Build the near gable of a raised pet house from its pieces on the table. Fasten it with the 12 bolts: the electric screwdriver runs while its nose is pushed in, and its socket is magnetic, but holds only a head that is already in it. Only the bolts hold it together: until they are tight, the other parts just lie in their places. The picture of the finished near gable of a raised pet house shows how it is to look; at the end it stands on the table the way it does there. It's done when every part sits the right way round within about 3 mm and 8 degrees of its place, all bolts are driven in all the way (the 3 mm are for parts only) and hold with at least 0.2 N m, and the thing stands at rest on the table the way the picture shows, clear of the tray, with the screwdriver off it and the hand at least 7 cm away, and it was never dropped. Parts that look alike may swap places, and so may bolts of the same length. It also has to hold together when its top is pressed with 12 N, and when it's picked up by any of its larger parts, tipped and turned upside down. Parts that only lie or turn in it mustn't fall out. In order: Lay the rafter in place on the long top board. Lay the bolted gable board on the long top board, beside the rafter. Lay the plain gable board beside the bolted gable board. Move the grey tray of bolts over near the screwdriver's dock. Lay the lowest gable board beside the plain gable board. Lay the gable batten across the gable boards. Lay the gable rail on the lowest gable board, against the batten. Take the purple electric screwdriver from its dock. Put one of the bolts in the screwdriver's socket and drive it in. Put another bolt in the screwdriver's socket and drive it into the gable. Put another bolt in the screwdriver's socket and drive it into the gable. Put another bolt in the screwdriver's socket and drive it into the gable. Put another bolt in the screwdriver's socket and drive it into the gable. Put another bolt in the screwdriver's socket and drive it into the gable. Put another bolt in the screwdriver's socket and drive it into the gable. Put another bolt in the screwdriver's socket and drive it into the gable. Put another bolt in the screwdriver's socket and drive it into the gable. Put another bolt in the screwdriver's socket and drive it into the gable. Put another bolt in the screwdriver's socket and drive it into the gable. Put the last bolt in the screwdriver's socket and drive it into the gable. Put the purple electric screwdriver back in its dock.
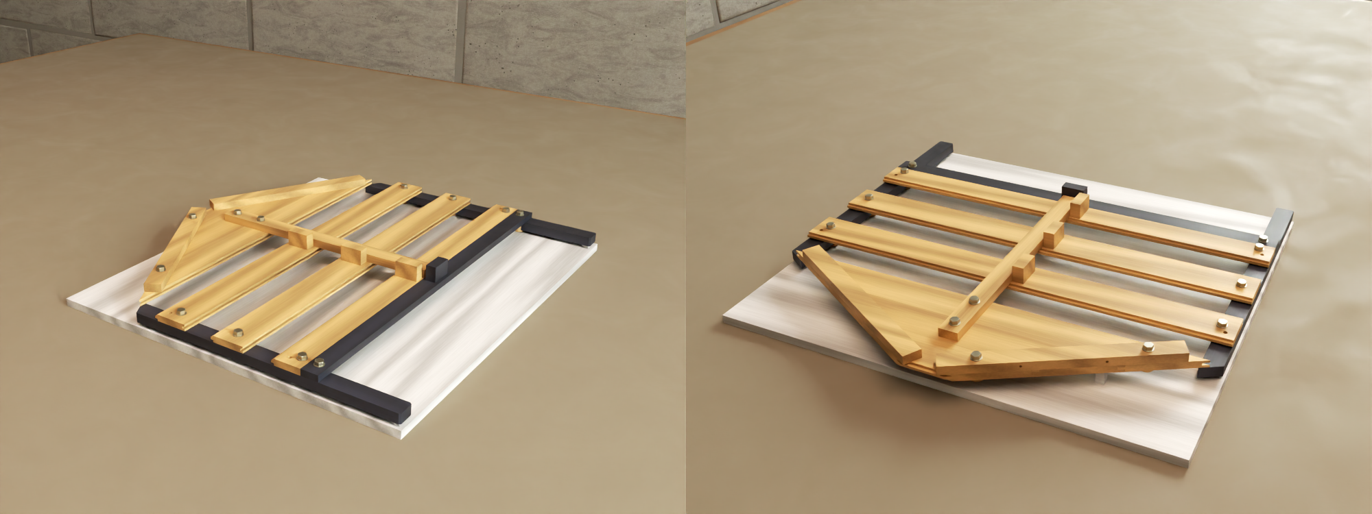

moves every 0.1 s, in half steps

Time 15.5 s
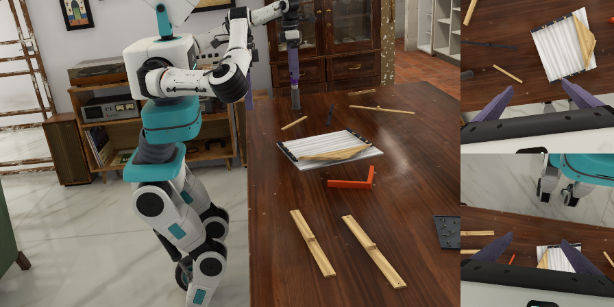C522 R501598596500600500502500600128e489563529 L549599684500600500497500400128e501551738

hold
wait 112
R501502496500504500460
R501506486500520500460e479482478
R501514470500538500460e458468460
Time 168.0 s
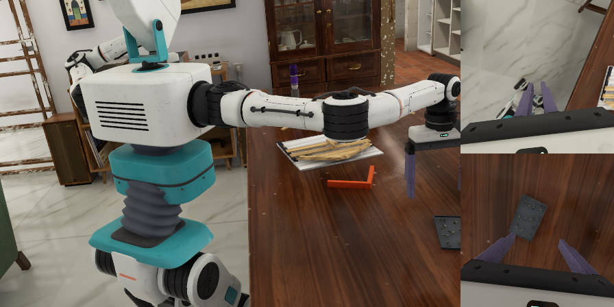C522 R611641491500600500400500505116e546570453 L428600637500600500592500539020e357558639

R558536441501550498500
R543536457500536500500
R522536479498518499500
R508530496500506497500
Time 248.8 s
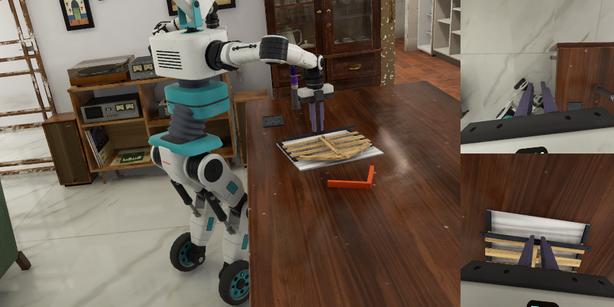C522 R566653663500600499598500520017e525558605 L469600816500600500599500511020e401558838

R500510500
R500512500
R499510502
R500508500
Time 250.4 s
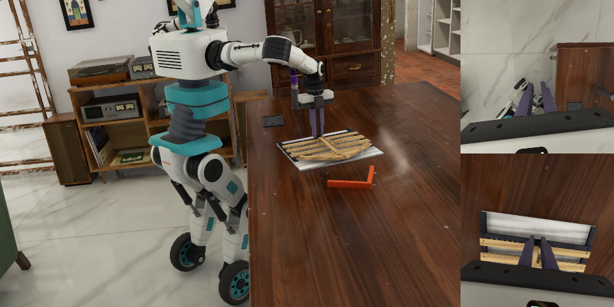C522 R566658663500600499598500519017e528559606 L469600816500600500599500511020e401558838

hold
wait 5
R501498498
R501498496
hold
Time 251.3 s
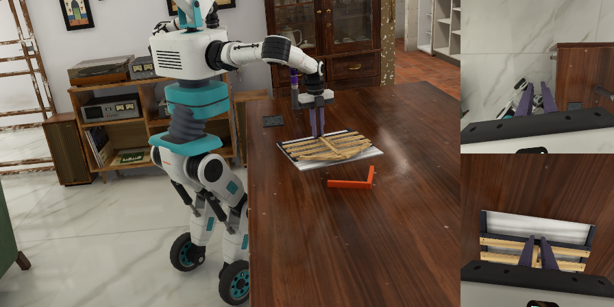C522 R566658663500600500598500519017e527559606 L469600816500600500599500511020e401558838

R500502497
hold
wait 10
R500498500
hold
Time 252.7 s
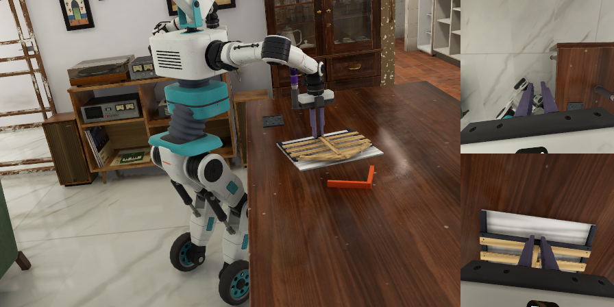C522 R566658662500600500598500519017e527559606 L469600816500600500599500511020e401558838

R500498500500498500500
R500500500
R501504498
hold
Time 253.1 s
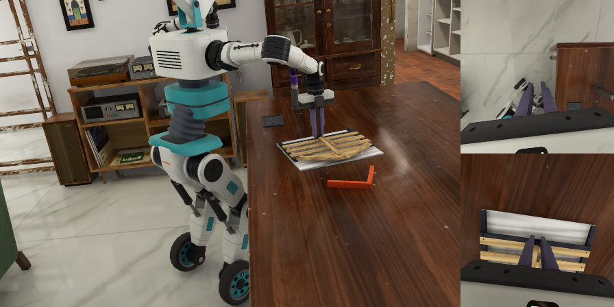C522 R566658662500600500598500520017e527559606 L469600816500600500599500511020e401558838

R501506498
hold
R500500500
hold
hold
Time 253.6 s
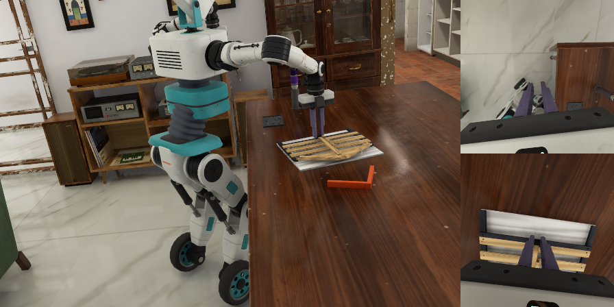C522 R566658662500600500598500520017e527559606 L469600816500600500599500511020e401558838

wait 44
R500500500500500500515
R500500500500500500512
hold
hold
hold
hold
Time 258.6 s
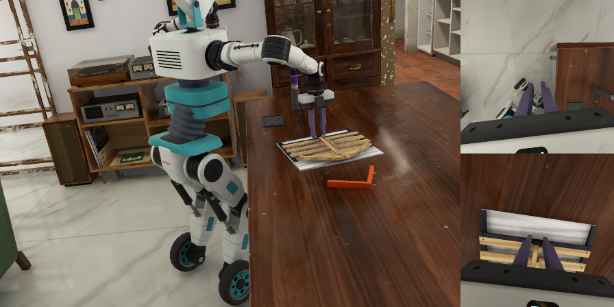C522 R566658662500600500598500520029e527559606 L469600816500600500599500511020e401558838

R500496500
R500480500
R500462500
R500444503
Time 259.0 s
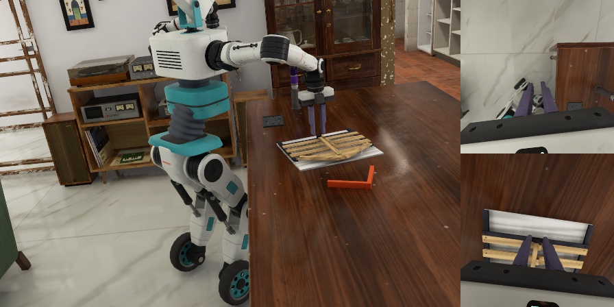C522 R566654662500600500598500520029e526558605 L469600816500600500599500511020e401558838

R501436511500500500540
R501442537500500500540
R501454562499500502540
R500464585499500502540
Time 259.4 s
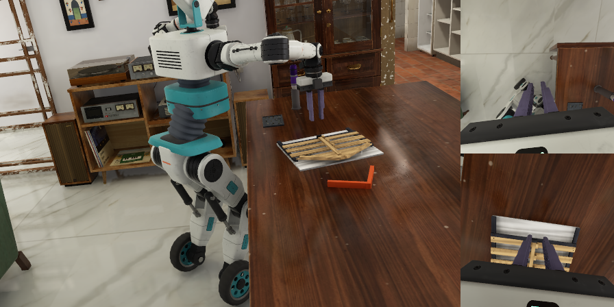C522 R566641670500600500598500520030e528559606 L469600816500600500599500511020e401558838

R500468595500500500540
R499468600500500500523
R499468600
R497470598
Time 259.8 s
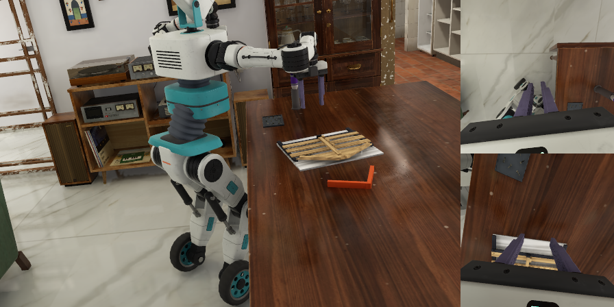C522 R566634692500600499598500520075e545571619 L469600816499600501599500511020e401558838

R496470597
R497470598e561530596
R497470598
R496468600e545504603
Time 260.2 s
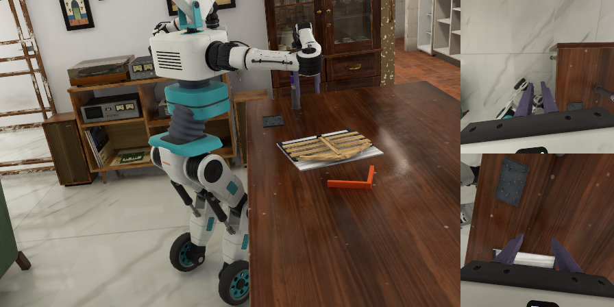C522 R565627713500600499598500520075e559579641 L469601816499600501599500511020e402559838

R494470603e536482601
R493470600e527462594
R496470597e519450588
R497470596e512454587
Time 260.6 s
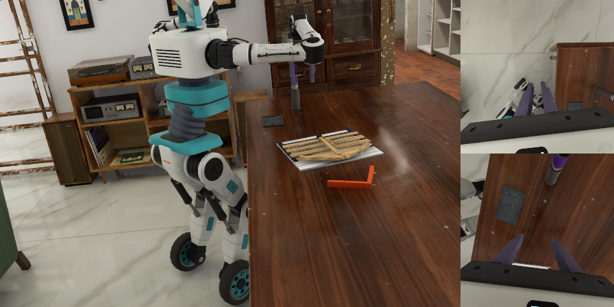C522 R564620735500600498598500520075e565571663 L469600816499600500599500511020e401558838

R497468596e503456588 Le503508500
R497470598e496458590
R499470600
R499468600
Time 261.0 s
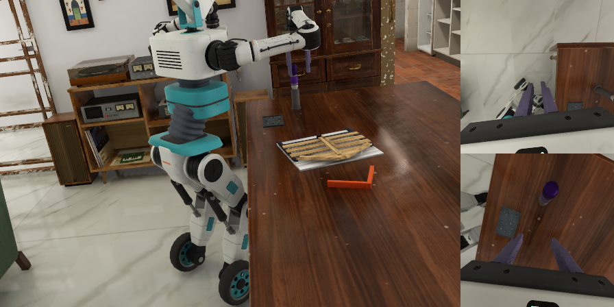C522 R563613757500600498598501520075e565563684 L469600816500600501599500511020e401558838

R500470595e475464591
R500470592
R499472587
R499480568
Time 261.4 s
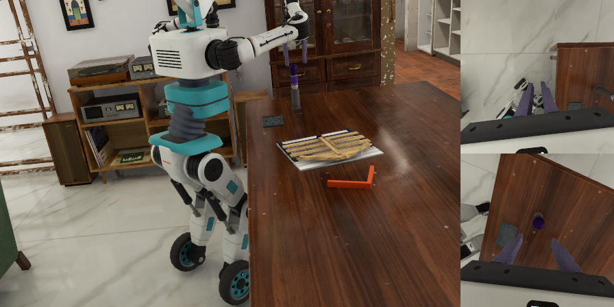C522 R563607777500600498598501519075e557556705 L469600816499600500599500511020e401558838

R500486544
R501494521
hold
hold
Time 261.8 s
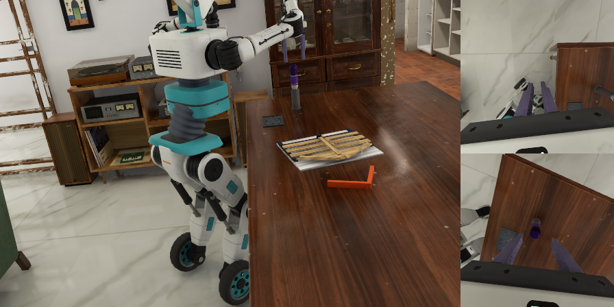C522 R562605783500600499598500520075e554555711 L469600816499600500599500511020e401558838

hold
hold
hold
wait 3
R496506502
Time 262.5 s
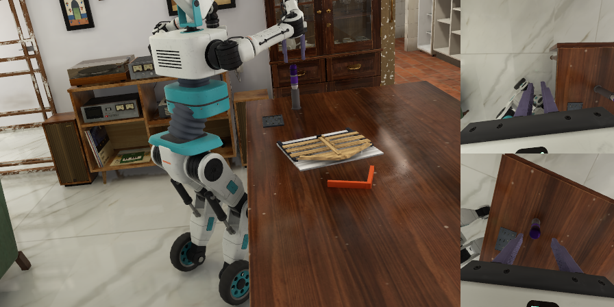C522 R562605783500600499598500520075e554555711 L469600816500600500599500511020e401558838

R489522504
R487540507
R492552506
R497560503
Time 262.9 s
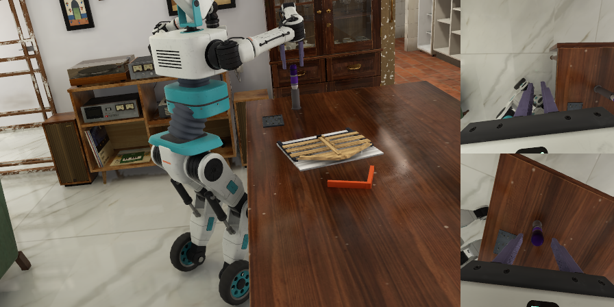C522 R560614784501600499598500520075e555559711 L469600816500600500599500511020e401558838

R502564501
R500566500
R498564499
R500558500
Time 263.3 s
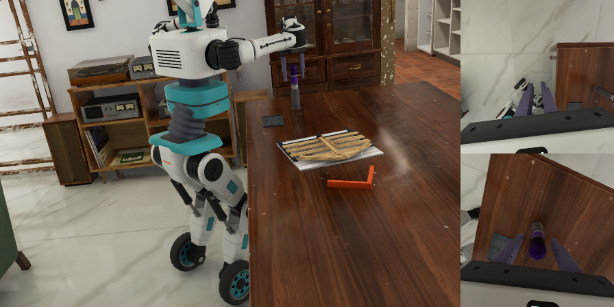C522 R560629784500600499598500520075e556566710 L469600816500600500599500511020e401558838

R500546500
R500534500
R501526498
R501520498
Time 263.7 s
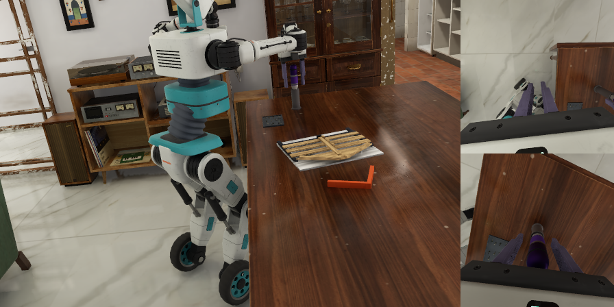C522 R560636784500600499598500520075e556570709 L469600816500600500599500511020e401558838

R502510501
R500502500
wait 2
R500500500500500500460
R500500500500500500460
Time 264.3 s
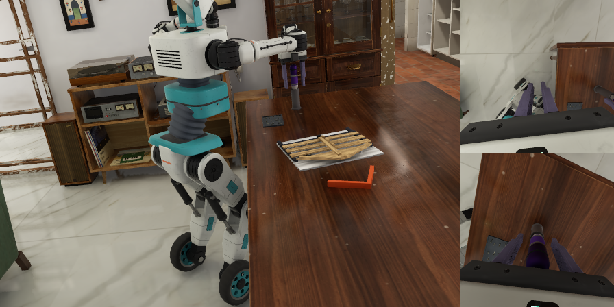C522 R560637784500600499598500520075e556571709 L469600816500600500599500511020e401558838

R500500500500500500460
hold
R500500500500500500460
R500500500500500500465
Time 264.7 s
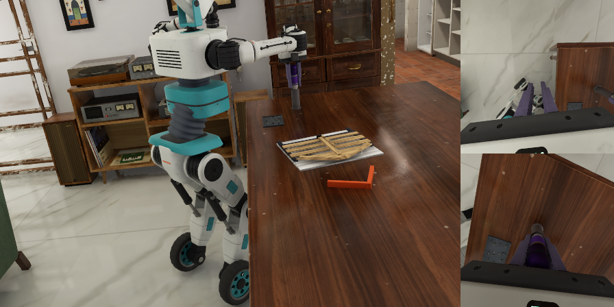C522 R560637784500600499598500520036e556571709 L469600816500600500599500511020e401558838

hold
hold
hold
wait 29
R500494500
